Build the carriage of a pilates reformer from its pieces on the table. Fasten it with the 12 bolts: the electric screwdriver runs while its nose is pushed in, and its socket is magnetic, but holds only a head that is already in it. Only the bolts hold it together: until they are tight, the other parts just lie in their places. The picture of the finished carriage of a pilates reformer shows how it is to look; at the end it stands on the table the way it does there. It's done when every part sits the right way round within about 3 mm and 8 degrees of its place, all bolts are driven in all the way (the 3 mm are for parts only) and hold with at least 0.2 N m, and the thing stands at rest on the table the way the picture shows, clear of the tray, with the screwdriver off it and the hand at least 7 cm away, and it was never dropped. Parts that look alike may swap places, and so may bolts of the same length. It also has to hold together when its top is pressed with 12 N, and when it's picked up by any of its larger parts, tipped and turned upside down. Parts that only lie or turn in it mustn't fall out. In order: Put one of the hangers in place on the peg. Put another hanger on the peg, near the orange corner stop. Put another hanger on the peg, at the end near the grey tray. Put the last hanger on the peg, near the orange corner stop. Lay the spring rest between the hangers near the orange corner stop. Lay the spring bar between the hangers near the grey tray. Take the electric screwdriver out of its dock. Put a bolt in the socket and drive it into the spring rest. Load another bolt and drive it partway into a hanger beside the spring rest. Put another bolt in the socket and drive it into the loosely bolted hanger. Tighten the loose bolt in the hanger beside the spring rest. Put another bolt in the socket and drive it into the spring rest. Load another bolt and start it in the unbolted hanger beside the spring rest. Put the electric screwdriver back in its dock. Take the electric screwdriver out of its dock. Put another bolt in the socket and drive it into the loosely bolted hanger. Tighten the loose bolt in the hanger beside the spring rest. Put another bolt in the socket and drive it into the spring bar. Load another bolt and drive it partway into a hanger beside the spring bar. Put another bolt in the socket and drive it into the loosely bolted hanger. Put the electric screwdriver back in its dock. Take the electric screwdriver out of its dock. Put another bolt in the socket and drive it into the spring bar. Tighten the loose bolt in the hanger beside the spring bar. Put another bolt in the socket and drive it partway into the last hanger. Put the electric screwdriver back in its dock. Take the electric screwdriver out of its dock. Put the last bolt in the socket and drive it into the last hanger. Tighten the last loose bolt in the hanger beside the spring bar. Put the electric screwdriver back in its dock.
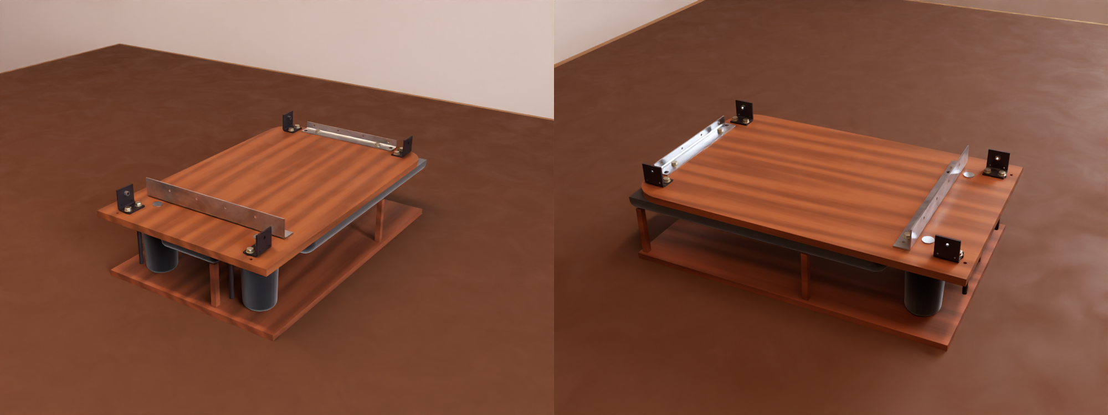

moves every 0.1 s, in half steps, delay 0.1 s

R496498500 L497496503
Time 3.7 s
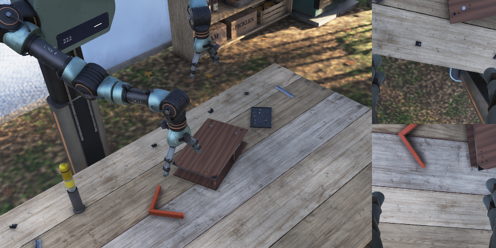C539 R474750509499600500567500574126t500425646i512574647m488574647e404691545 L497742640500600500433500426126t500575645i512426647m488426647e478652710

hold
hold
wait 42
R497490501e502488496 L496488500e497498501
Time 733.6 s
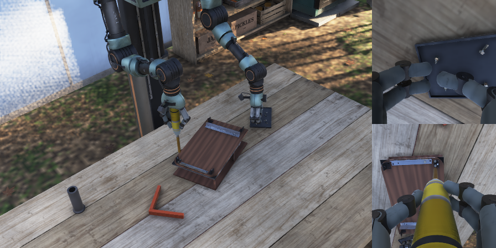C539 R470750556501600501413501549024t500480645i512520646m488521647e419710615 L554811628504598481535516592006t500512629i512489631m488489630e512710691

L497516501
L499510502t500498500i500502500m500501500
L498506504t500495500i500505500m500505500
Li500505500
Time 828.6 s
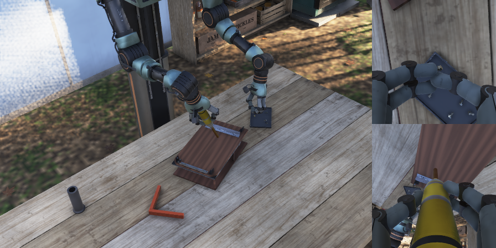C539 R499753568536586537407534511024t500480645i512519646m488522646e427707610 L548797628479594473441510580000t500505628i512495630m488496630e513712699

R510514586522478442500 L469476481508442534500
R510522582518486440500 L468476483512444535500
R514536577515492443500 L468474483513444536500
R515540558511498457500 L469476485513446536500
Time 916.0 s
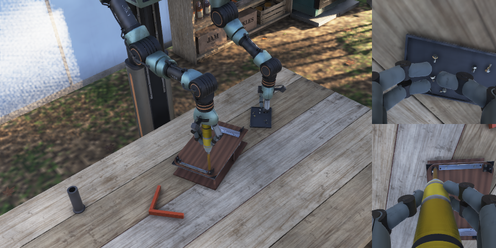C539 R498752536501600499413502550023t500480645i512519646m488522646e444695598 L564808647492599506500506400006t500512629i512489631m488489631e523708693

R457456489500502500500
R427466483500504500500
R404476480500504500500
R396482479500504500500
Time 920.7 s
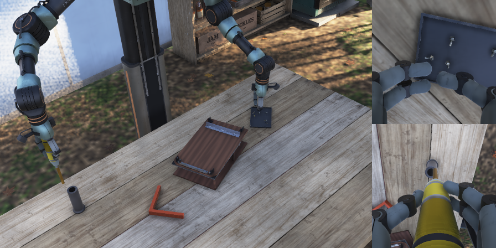C539 R365741515501600499426502568023t500480645i512519646m488522646e350663591 L557807652493600506499506400006t500512629i512489631m488489631e518708698

R504496500 L503502499
hold
hold
hold
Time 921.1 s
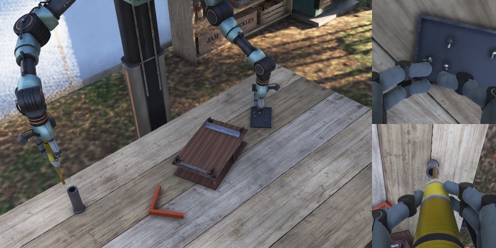C539 R366741514501600499426501568023t500480645i512519646m488522646e350663591 L558808651492599507499507400006t500512629i512489631m488489631e518708698

hold
hold
hold
hold
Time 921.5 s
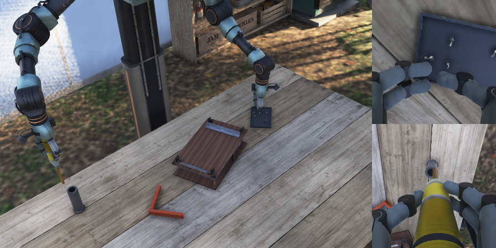C539 R365741514501600499426501568023t500480645i512519646m488522646e350663591 L558808651492599507499507400006t500512629i512489631m488489631e518708698

L501498503
hold
hold
hold
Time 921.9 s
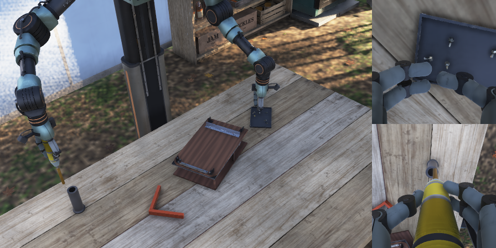C539 R366741514501600499426501568023t500480645i512519646m488522646e350663591 L558808651492599507499507400006t500512629i512489631m488489631e517708698

hold
hold
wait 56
R504500506
R512510507
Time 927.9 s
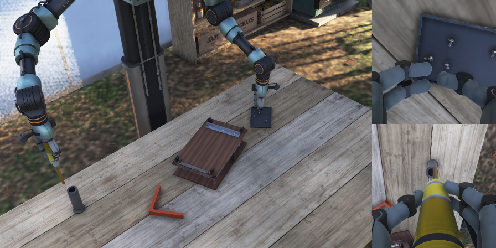C539 R366741514501600499426501568023t500480645i512519646m488522646e350663591 L558808651492599507499507400006t500512629i512489631m488489631e518708698

R518520508
R522524509
R518530508499498502500
R512540507
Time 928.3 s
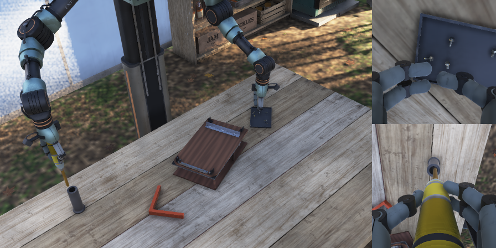C539 R370747515501600499426501568023t500480645i512519646m488522646e353670591 L558808651492599507499507400006t500512629i512489631m488489631e518708698

R508550506500500500500
R505554504
R501552503
R499548502
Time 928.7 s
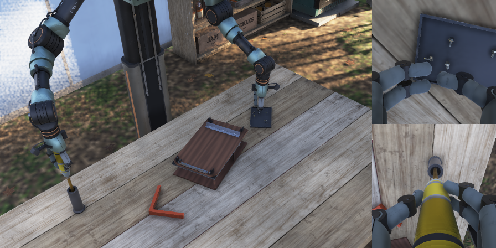C539 R371759515501600499426501567023t500480645i512519646m488522646e361679591 L558808651492599507499507400006t500512629i512489631m488489631e517708698

R501542503
R502532505
R502526505
R500524506
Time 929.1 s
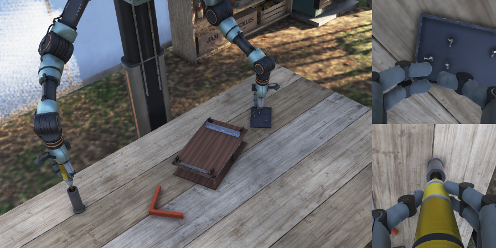C539 R371769515501600499426501567023t500480645i512519646m488522646e368683590 L558808651492599507499507400006t500512629i512489631m488489631e517708698

R498520504
R500520504
R501512503
hold
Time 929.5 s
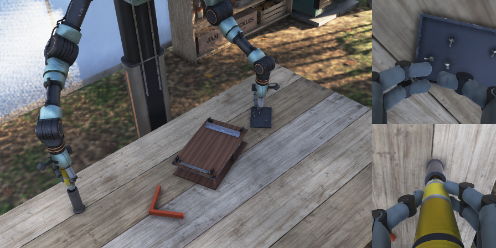C539 R371774515501600499426501567023t500480645i512519646m488522646e371684589 L558808651492599507499507400006t500512629i512489631m488489631e517708698

hold
hold
hold
hold
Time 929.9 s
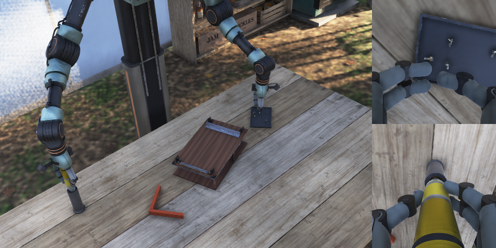C539 R371775515501600499426501567023t500480645i512519646m488522646e372684589 L558808651492599507499507400006t500512629i512489631m488489631e517708698

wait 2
R501496503
R501498503
R500502504
R500502504
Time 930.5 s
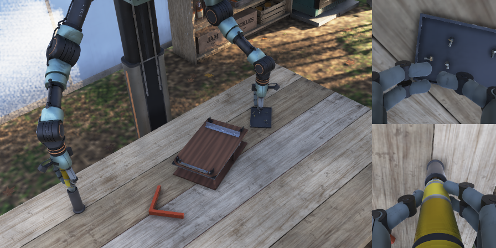C539 R371776515501600499426501567023t500480645i512519646m488522646e373685588 L558808651492599507499507400006t500512629i512489631m488489631e517708698

R501502503
R501502503
R503502503
hold
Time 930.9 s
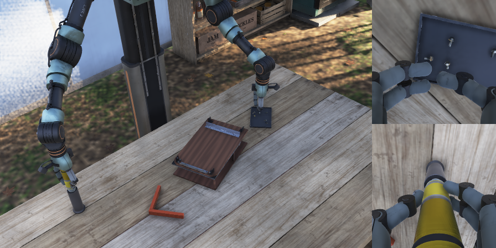C539 R371777515500600499426501567023t500480645i512519646m488522646e374685588 L558808651492599507499507400006t500512629i512489631m488489631e517708698

R500494504
hold
hold
hold
